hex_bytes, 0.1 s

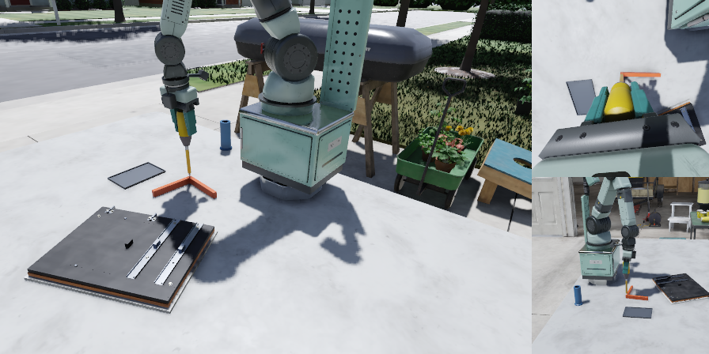R -219 349 910, 7 99 11, 83 0 -55, 38. Camera 527, 1 48 88, 100 -3 0

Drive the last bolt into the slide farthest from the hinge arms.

800800806800800800AF5
